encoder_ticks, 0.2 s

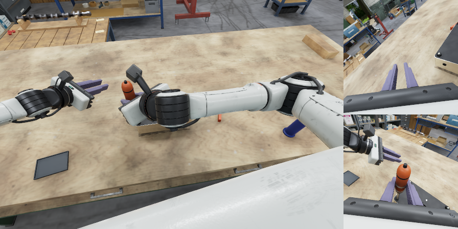R joints 60 28 -81 123 -164 76 67, 497 19 971, 72 35 -60, 43 -90 0, 32. L joints 77 43 -104 85 -145 12 -151, 669 127 908, 70 -50 -51, -70 -64 -32, 22. Torso joints 398. Base. Head -16 55. Camera 139 -20 1356, 56 -16 -81, -28 -96 0
2736,2364,1126,3446,187,2918,2813,32,2922,2535,864,3020,398,2180,328,22,398,0,0,2048,1865,2670

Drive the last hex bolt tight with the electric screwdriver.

2731,2365,1121,3440,183,2912,2814,0,2924,2534,861,3017,401,2178,327,22,397,0,0,2048,1866,2670
